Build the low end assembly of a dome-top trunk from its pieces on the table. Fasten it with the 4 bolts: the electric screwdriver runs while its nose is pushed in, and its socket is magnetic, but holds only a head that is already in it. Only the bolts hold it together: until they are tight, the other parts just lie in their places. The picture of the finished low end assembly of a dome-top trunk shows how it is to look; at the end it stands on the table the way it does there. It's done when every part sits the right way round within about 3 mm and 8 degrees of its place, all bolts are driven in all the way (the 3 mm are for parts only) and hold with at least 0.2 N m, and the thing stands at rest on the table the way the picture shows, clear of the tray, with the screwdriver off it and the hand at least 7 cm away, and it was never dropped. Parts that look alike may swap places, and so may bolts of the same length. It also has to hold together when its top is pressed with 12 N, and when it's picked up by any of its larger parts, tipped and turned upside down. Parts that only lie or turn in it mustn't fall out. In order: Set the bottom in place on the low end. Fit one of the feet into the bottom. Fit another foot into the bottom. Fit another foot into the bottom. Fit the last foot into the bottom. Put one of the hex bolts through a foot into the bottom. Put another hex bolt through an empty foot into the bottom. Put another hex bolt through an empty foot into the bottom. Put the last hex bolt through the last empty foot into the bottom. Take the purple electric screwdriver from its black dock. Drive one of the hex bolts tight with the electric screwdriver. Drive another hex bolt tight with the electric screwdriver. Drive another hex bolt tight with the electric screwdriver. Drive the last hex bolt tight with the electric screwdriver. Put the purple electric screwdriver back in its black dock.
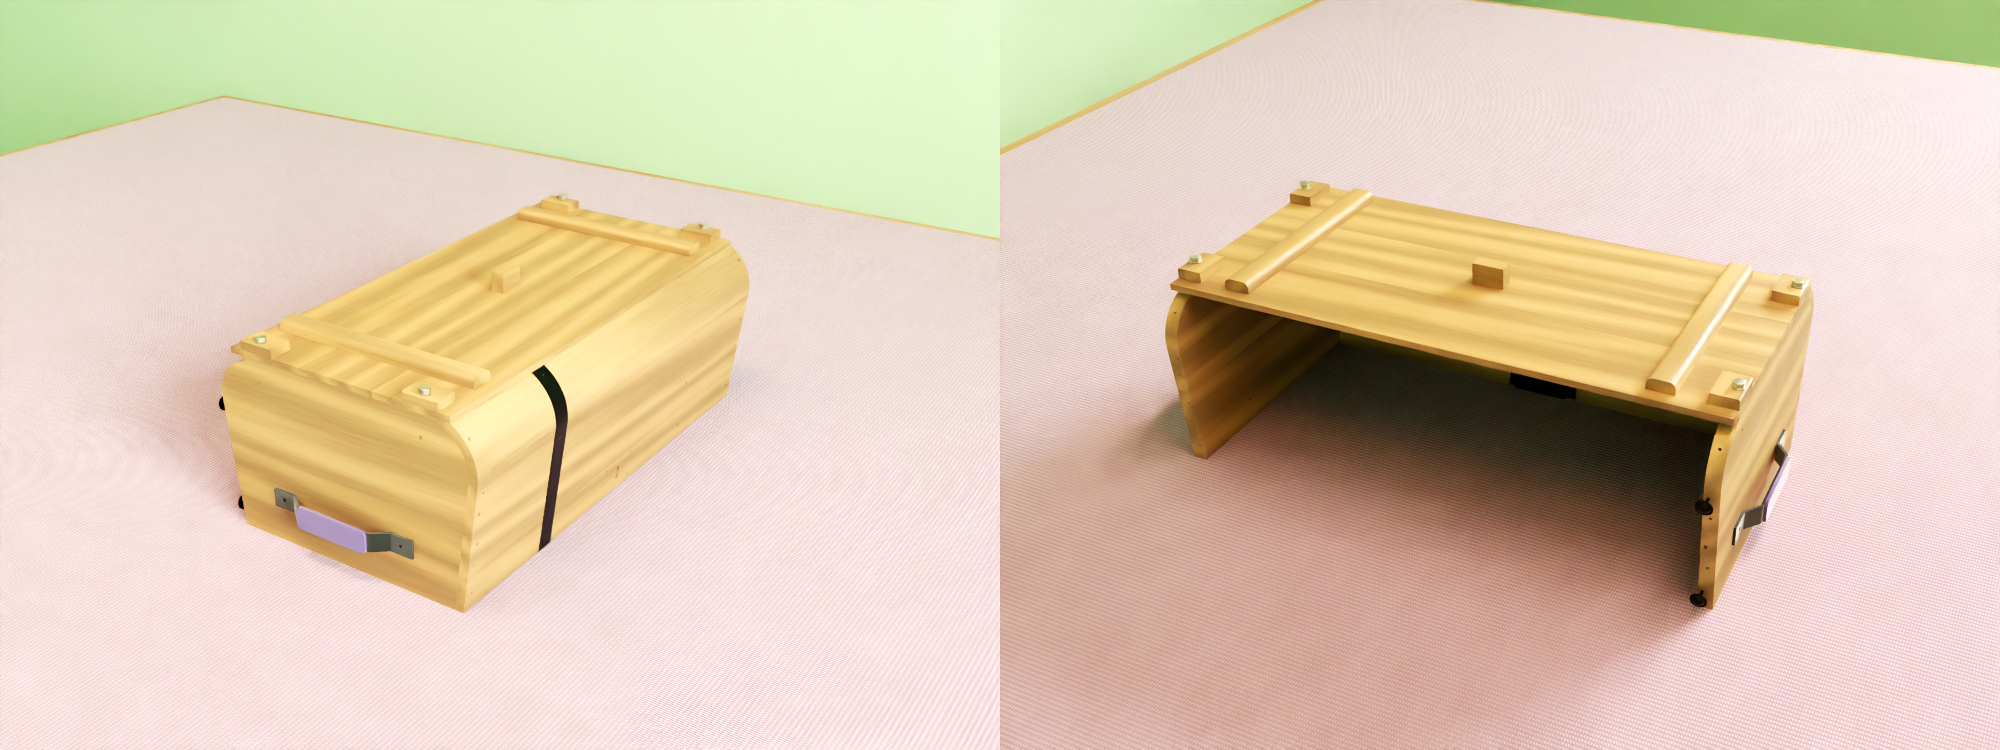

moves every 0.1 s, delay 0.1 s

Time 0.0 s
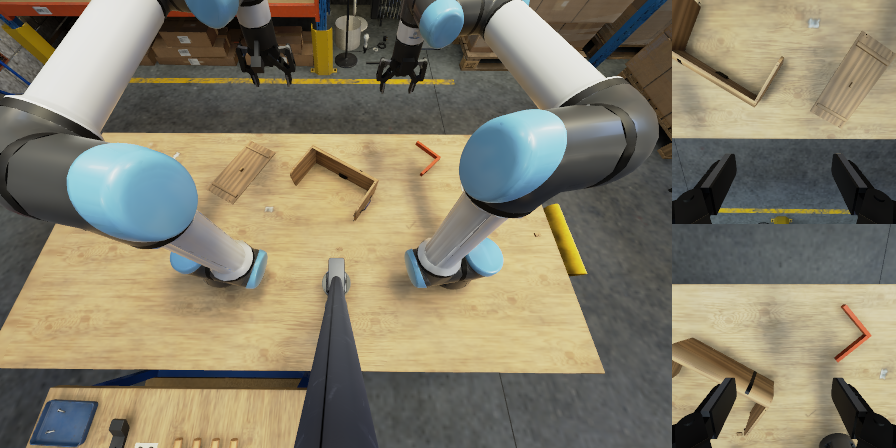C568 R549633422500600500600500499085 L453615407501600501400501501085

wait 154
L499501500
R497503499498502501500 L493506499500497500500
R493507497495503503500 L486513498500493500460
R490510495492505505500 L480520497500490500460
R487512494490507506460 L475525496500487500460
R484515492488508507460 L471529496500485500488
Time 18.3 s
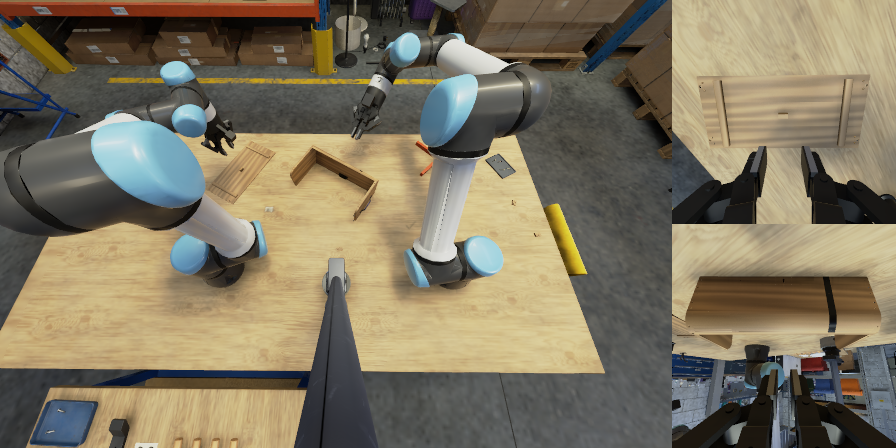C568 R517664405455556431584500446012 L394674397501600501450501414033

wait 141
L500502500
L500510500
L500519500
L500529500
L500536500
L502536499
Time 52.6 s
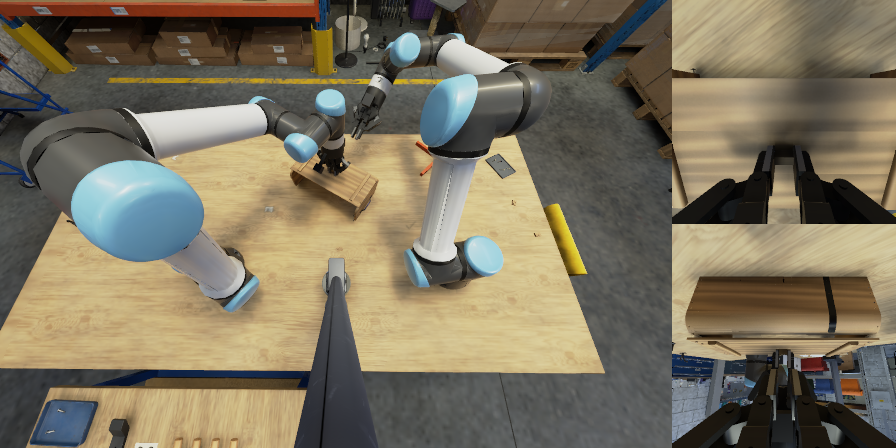C568 R517664405455556431584500446012 L497677374501600500416501555017

hold
hold
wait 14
L500500500
L500501500
hold
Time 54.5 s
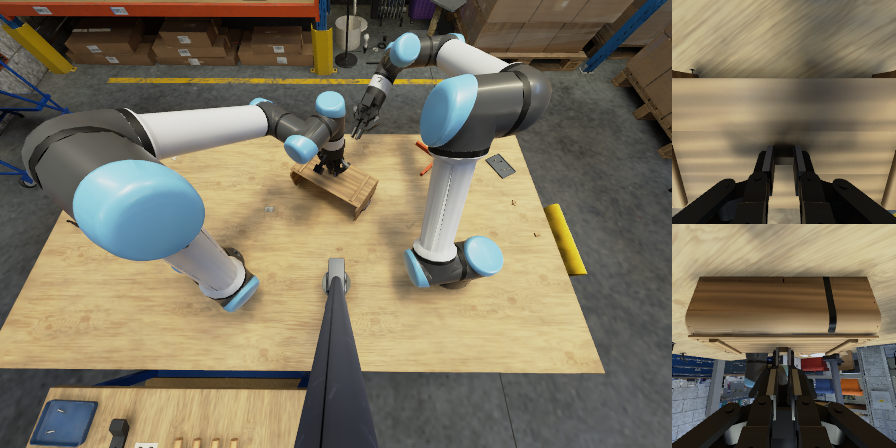C568 R517664405455556431584500446012 L497677374501600500416501555017

L500501500
L500502500
L500502500
L500502500
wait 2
L500501500
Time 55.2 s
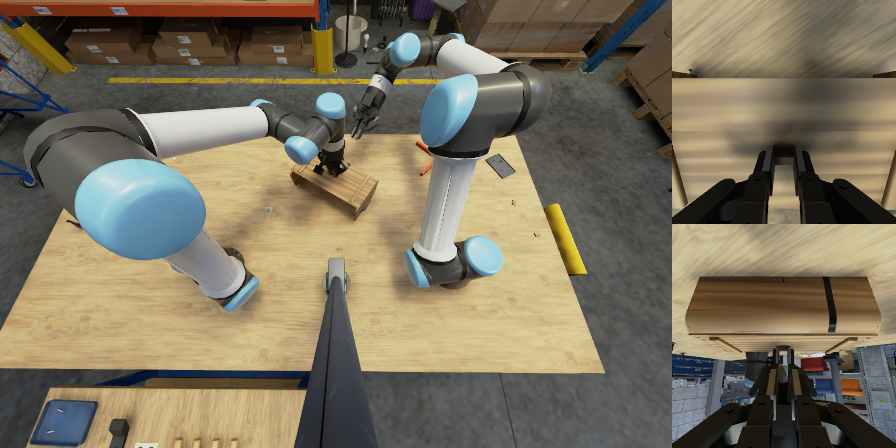C568 R517664405455556431584500446012 L497678374501600501416501555017

L500501500
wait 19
L500502500500500500515
L500501500
hold
L501499500
hold
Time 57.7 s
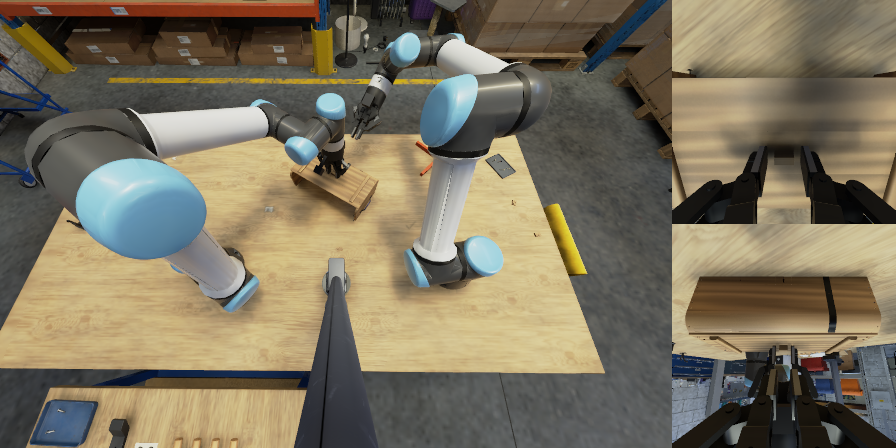C568 R517664405455556431584500446012 L497679374501600501416501555032

L500500500
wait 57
R500500500500501500500 L500499500
R500497501499503502500 L500492500
R500493502497504504518 L501485500
R499488503495506506500 L501481499
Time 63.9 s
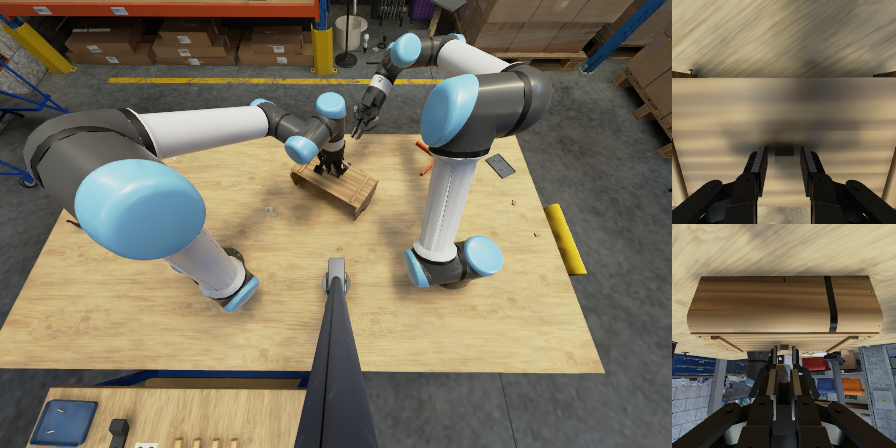C568 R517663405453555431583501444012 L497677373501600501416501555032

R497484504493509508500 L501481496499499500503
R498482505491511510500 L501483487496496500500
R498481505489512512500 L502488474493492500494
R498479505488511513500 L503493462491488500500
R498479505487510513500 L504498455489486501500
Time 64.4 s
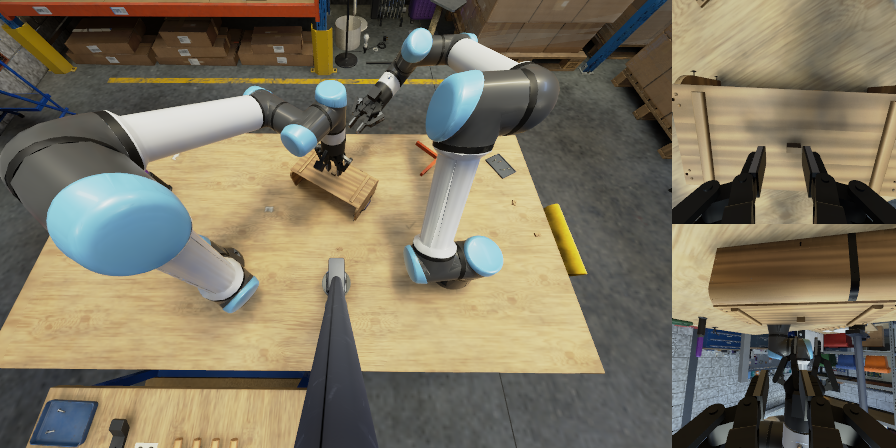C568 R516655407434537434572504430030 L497668367502600495413504549032

R498481504487509512500 L504502454487485501500
R499484504489508511500 L505505455487485501500
R499486504491506509500 L505511456487486502500
R500488504492504508500 L506517455487486503500
R500491503494502506500 L505521456488486503500
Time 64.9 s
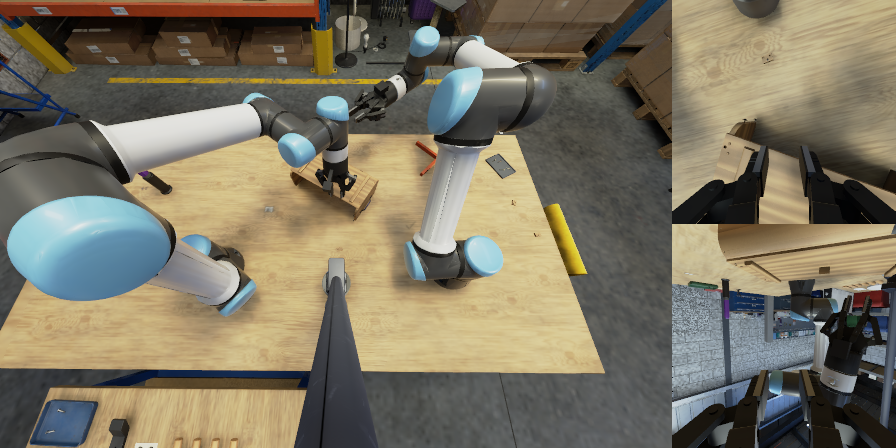C568 R515645409420510441559502419030 L500670343503597475403509523030

R500495502495501504500 L503524457488487503500
R500497501 L503526460489488503500
L504527462490489504500
R500500500500500501500 L503530465491491504500
L502531470492492503500
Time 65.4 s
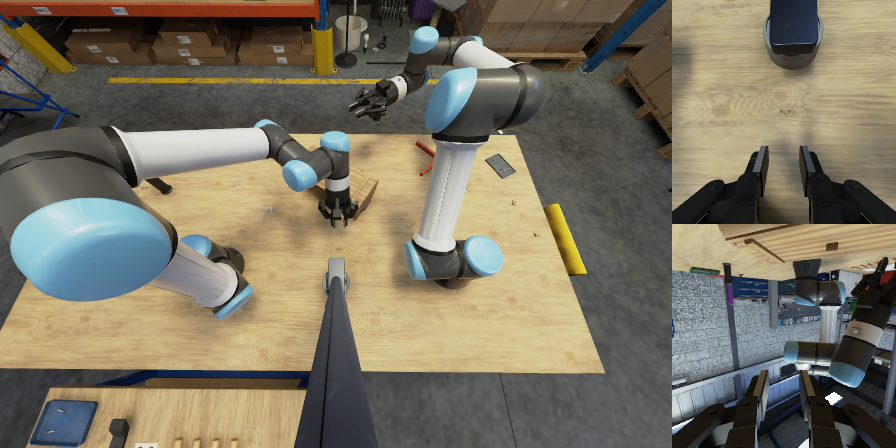C568 R515642411418501443557500418030 L502683320505590457400504498030

L501529479495495501500
L500525487
L500518493
L500512495
L500506498
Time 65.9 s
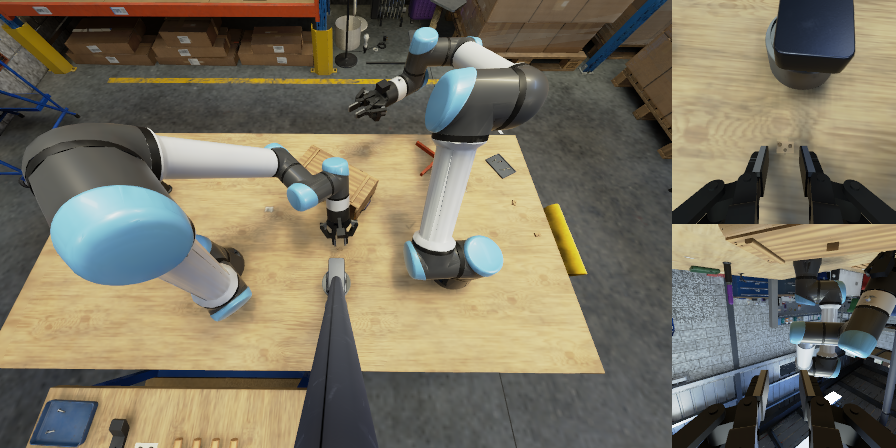C568 R515642410418500443557500418030 L503697310505587450400501491030

hold
hold
hold
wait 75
L500501499
L500503498
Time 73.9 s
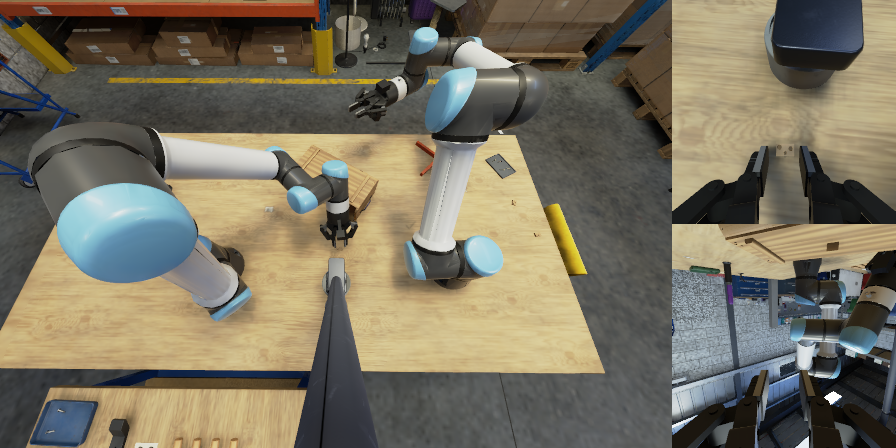C568 R515642410418500443557500418030 L503698310506587450400501490030

L500504497
L500505497
L500505497
L500504497
L500504497
